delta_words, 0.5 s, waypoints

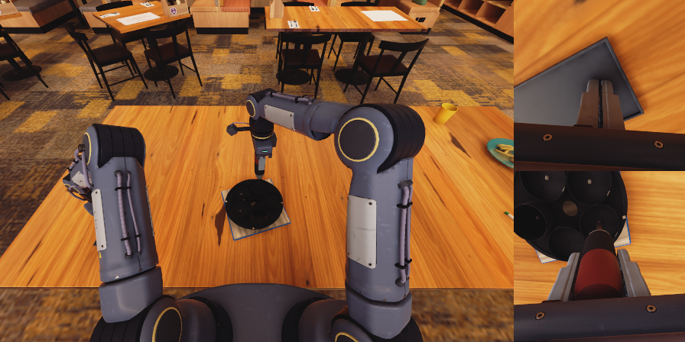R 12 533 482, -2 100 0, -17 -1 99, 37. L -509 715 377, 0 100 0, 62 0 78, 2. Base. Head 0 50. Camera 730, 0 77 64, 100 0 0

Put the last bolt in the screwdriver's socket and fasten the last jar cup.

R right 1 down 5 near 1 tipaway 0 close 36 L down 1 away 1 tipaway 0 close 2 B500500500
